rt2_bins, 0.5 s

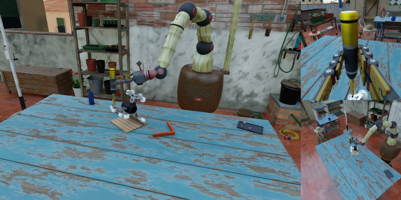R 639 -493 288, 35 -91 -20, -93 -36 1, 30. Base. Camera 1643 -17 664, -89 -22 -41, -25 97 2

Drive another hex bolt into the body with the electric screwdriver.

0 129 128 121 128 128 128 255 128 128 128
